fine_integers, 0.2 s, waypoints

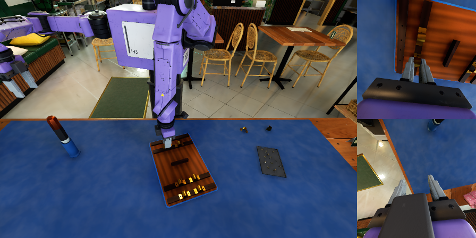R 437 -396 263, -1 2 -100, 98 19 0, 60. L 375 171 48, -1 0 -100, 82 57 -1, 18. Base. Camera 825 335 634, -72 -18 -68, -26 96 2
43680,-39625,26298,-19908,-24042,-200,5970,37492,17091,4840,-14562,-27770,41,1758,0,0,0

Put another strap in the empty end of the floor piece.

44015,-40061,26178,-20216,-23980,54,5970,37417,17109,4635,-14571,-27790,38,0,1,0,2
